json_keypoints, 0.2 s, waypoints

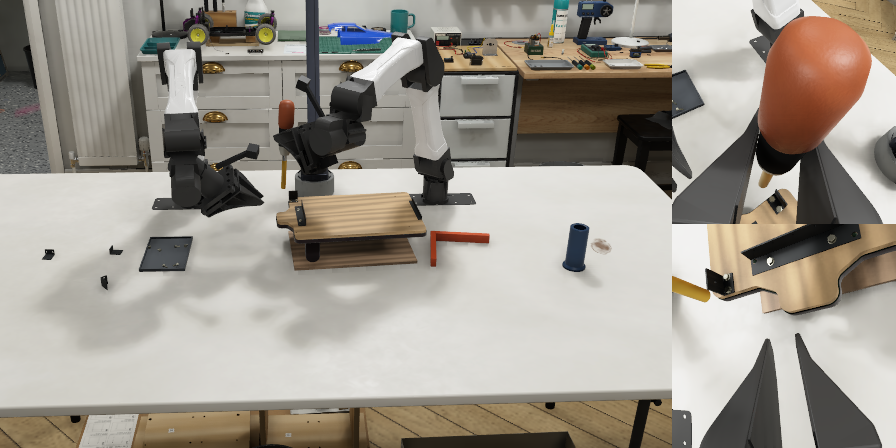R 318 -126 129, -30 63 -72, 95 10 -30, 17. L 233 -73 238, -53 -72 -45, -78 62 -9, 29. Camera 1876 -40 835, -90 5 -44, 5 100 0
{"right": {"points": [354.3, -201.7, 215.3, 301.1, -128.4, 134.5, 335.8, -124.6, 123.4]}, "left": {"points": [296.3, 13.3, 291.7, 213.8, -57.8, 235.6, 252.2, -88.7, 240.2]}}

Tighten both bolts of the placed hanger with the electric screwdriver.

{"right": {"points": [354.3, -201.7, 215.3, 300.8, -128.4, 134.6, 336.1, -124.5, 123.3]}, "left": {"points": [296.0, 13.6, 291.5, 217.0, -60.3, 235.9, 247.5, -84.9, 239.2]}}
